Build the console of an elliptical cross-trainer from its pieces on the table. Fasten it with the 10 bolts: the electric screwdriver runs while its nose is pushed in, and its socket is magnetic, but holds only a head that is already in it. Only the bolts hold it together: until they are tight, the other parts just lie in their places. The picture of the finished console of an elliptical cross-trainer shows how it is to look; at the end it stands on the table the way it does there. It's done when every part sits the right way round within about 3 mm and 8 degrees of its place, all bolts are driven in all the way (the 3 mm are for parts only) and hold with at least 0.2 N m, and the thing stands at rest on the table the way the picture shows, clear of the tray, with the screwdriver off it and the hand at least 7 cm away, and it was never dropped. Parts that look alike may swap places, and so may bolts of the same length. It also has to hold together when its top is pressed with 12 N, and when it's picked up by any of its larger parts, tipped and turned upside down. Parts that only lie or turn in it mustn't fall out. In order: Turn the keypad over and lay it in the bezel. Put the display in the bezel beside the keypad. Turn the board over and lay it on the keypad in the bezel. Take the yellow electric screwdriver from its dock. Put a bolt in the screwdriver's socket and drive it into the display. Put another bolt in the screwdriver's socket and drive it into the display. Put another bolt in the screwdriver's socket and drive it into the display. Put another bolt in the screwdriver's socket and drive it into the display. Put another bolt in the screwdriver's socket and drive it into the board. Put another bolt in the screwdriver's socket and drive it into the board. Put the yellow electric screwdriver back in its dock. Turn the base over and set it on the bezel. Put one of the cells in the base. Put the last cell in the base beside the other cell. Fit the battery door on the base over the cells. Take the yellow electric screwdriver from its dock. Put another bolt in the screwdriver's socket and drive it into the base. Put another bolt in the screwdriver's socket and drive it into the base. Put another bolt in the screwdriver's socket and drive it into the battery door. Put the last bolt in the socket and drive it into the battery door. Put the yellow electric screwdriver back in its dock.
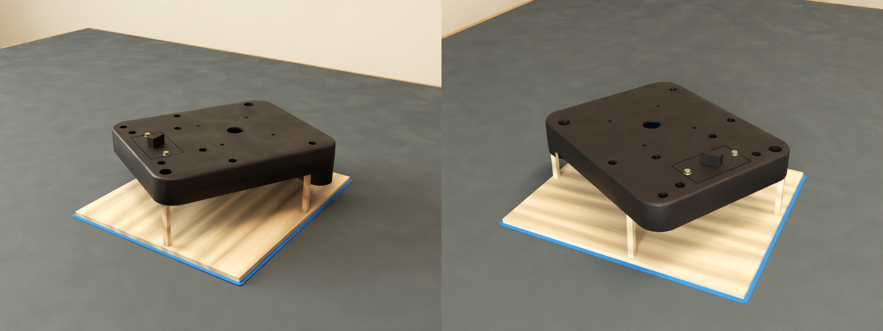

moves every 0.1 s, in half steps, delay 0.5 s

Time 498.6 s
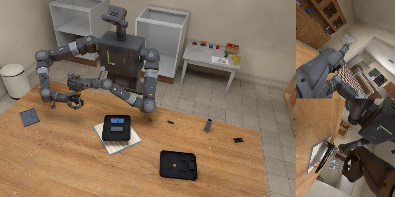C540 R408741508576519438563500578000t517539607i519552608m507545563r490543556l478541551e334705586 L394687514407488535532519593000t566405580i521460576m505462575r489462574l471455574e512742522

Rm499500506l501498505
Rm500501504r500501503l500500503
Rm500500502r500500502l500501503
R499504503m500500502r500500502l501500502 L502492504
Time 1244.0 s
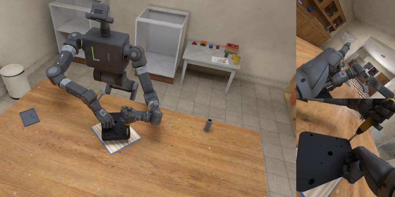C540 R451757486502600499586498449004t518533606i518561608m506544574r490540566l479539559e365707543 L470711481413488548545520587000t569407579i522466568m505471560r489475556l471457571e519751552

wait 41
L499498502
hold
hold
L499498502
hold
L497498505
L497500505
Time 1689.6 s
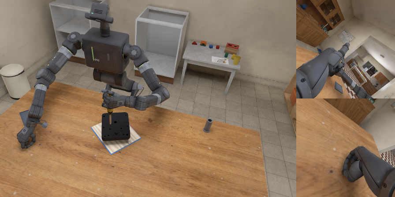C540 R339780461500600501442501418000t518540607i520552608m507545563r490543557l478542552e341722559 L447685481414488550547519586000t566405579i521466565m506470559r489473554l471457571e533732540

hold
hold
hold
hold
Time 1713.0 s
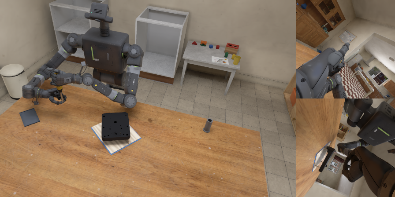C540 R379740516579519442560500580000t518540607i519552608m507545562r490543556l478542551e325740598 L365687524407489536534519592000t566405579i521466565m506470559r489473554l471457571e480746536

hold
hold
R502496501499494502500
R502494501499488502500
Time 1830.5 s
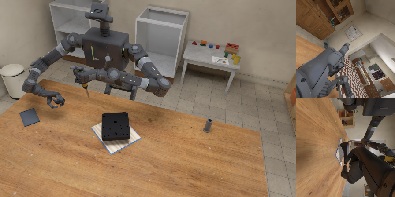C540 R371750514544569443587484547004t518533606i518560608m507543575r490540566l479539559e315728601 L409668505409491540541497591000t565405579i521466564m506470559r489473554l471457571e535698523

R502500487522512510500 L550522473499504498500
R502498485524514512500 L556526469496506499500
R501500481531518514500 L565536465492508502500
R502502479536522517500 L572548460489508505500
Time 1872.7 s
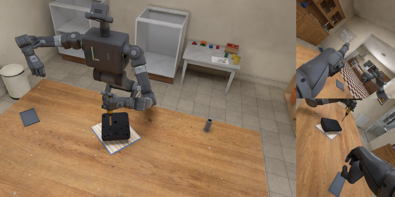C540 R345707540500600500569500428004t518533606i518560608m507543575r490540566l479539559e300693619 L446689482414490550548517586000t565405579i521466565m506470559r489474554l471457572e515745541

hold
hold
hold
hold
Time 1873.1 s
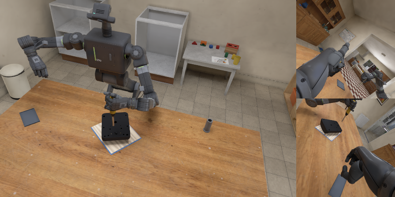C540 R354707537500600500569500428004t518533606i518560608m507543575r490540566l479539559e310693615 L456689479414490550548517586000t565405579i521466565m506470559r489474554l471457572e525745538

hold
hold
hold
hold
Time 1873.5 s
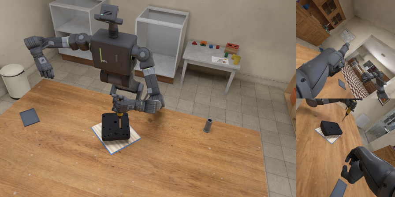C540 R357707537500600500569500428004t518533606i518560608m507543575r490540566l479539559e312693616 L458689479414491550548517586000t565405579i521466565m506470559r489474554l471457572e526745537

hold
hold
hold
hold
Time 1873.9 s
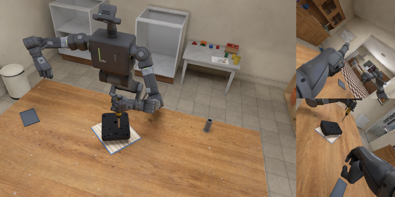C540 R358707537500600500569500428004t518533606i518560608m507543575r490540566l479539559e312693615 L459689478414490550548517586000t565405579i521466565m506470559r489474554l471457572e527745537

E506497
E528489
E560476
E595463
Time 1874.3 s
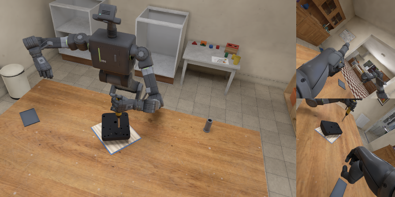C540 R357707537500600500569500428004t518533606i518560608m507543575r490540566l479539559e312693615 L459689479414490550548517586000t565405579i521466565m506470559r489474554l471457572e527745537

E620453
E631449
E625451
E602460
E568474
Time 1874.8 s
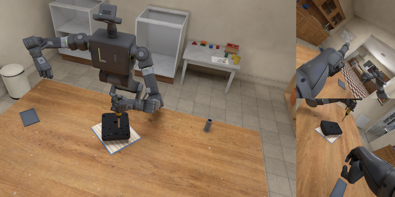C540 R357707537500600500569500428004t518533606i518560608m507543575r490540566l479539559e312693615 L459689479414490550548517586000t565405579i521466565m506470559r489474554l471457572e527745537

hold
hold
hold
hold
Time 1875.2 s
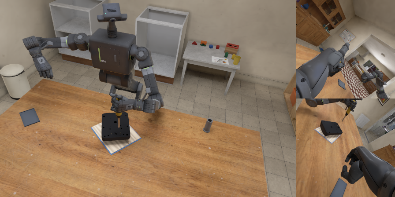C540 R357707537500600500569500428004t518533606i518560608m507543575r490540566l479539559e312693615 L459689479414490550548517586000t565405579i521466565m506470559r489474554l471457572e527745537

hold
hold
hold
hold
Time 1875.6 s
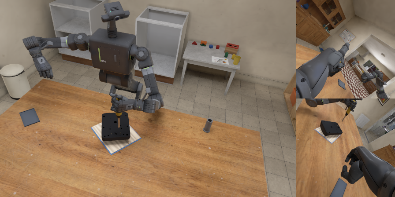C540 R357707537500600500569500428004t518533606i518560608m507543575r490540566l479539559e312693615 L459689479414490550548517586000t565405579i521466565m506470559r489474554l471457572e527745537

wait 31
B500501500
B500509500
B500523500
B500539500
B499550500
B499557499
B499559499
B500556499
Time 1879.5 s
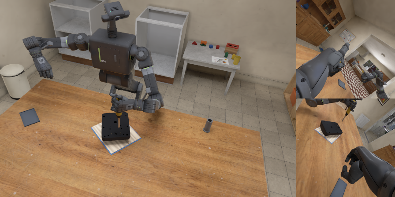C540 R358707537501600500569499428004t518533606i518560608m507543575r490540566l479539559e316693614 L459688478414491550548517586000t565405579i521466565m506470559r489474554l471457572e530745536

B500548500
B500536500
B500521500
hold
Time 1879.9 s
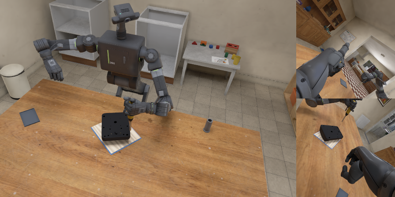C540 R380707530500600500569500428004t518533606i518560608m507543575r490540566l479539559e337693608 L482689472414490550548517586000t565405579i521466565m506470559r489474554l471457572e552745530

hold
hold
hold
hold
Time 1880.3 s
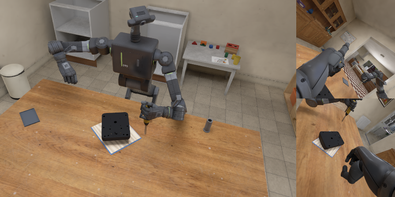C540 R398707525500600500569500428004t518533606i518560608m507543575r490540566l479539559e352693605 L500689467414490550548517586000t565405579i521466565m506470559r489474554l471457572e567745525

hold
hold
hold
hold
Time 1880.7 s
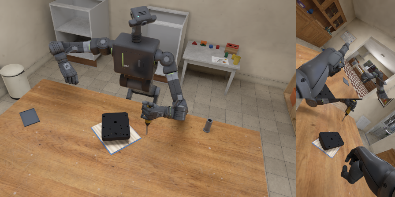C540 R397707526500600500569500427004t518533606i518560608m507543575r490540566l479539559e352693604 L498689467414491551549517586000t565405579i521466565m506470559r489474554l471457572e567745526

hold
hold
hold
hold
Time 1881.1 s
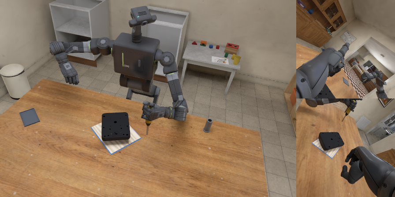C540 R398707525500600500569500428004t518533606i518560608m507543575r490540566l479539559e353693604 L499689467414490550548517586000t565405579i521466565m506470559r489474554l471457572e567745526

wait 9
L509498505498498499500
L527500510498492499500
L552500518498482499500
L579500528500474500500
L600502536500468500500
L611502538500464500500
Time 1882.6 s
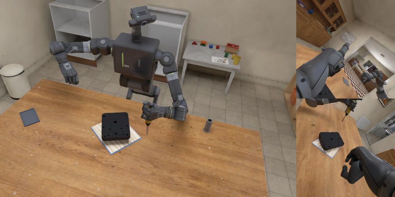C540 R398707525500600500569500428004t518533606i518560608m507543575r490540566l479539559e353693604 L499689467414490550548517586000t565405579i521466565m506470559r489474554l471457572e567745526

L617502539498462499500
L614502540498462499500
L614504540498464499500
L612506539500464500500
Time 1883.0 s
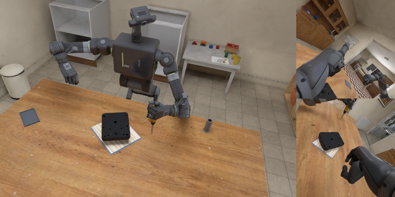C540 R398707525500600500569500428004t518533606i518560608m507543575r490540566l479539559e353693604 L510689470408490539537517591000t565405579i521466565m506470559r489474554l471457572e576749537

L612506539500462500500
L612506539500462500500
L615506538498462499500
L614506540498462499500
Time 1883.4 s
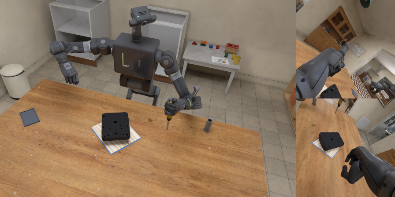C540 R398707526500600500569500428004t518533606i518560608m507543575r490540566l479539559e353693604 L532690477401491514512517598000t565405579i521466565m506470559r489474554l471457572e585752556

L610508539500462500500
L608508538500462500500
L609508537500462500500
L609506537500462500500
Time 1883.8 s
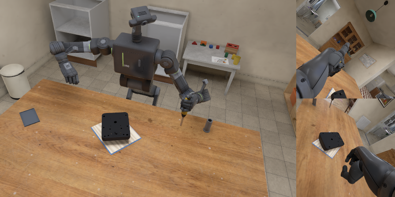C540 R398707526500600500569500428004t518533606i518560608m507543575r490540566l479539559e353693604 L554692483401490488487517598000t565405579i521466564m506470559r489474554l471457572e585754573

L606508537500462500500
L603506535500462500500
L592510531501466498500
L574514525501472498500
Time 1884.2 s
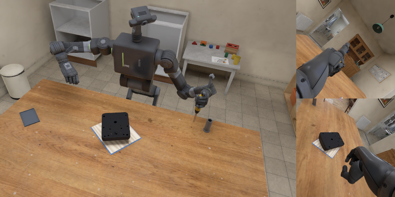C540 R398707526500600500569500428004t518533606i518560608m507543575r490540566l479539559e353693604 L575694490407490464462518591000t565405579i521466564m506470559r489474554l471457572e582755584

L553524516500480500500
L528528508
L509524501
L499514497
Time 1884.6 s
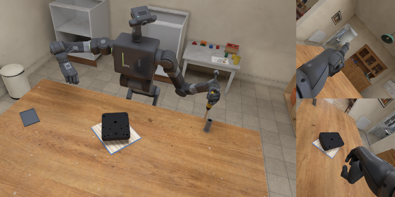C540 R398707526500600500569500428004t518533606i518560608m507543575r490540566l479539559e353693604 L596695497420490442441518579000t565405579i521466565m506470559r489474554l471457572e580755590

L498504499503500499500
L498498499
hold
hold
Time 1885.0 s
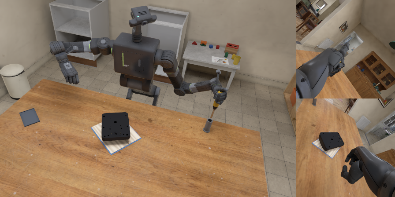C540 R398707526500600500569500428004t518533606i518560608m507543575r490540566l479539559e353693604 L606700500427490433432518571000t565405579i521466565m506470559r489474554l471457572e576757591

hold
hold
hold
hold
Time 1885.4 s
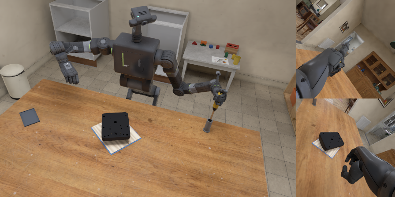C540 R398707526500600500569500428004t518533606i518560608m507543575r490540566l479539559e353693604 L606701500427490433432517571000t565405579i521466565m506470559r489474554l471457572e576757592

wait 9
L498500496
L495514492502500497500
L492530490503500495500
L494546491
L496554495
L499560497
L500560500
L501556498
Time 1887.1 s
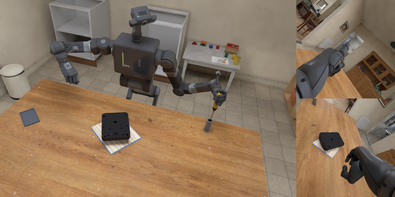C540 R398707526500600500569500428004t518533606i518560608m507543575r490540566l479539559e353693604 L605703499427491433432517571000t565405579i521466565m506470559r489474554l471457572e575757592

L499548497
L498538499
L500526500
L500512500
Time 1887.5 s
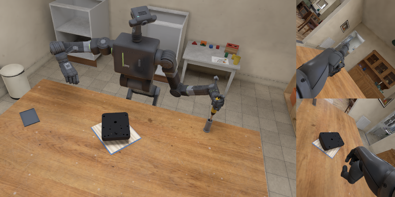C540 R398707526500600500569500428004t518533606i518560608m507543575r490540566l479539559e353693604 L605714499427492432432517571000t565405579i521466565m506470559r489474554l471457572e568760591

hold
hold
hold
hold
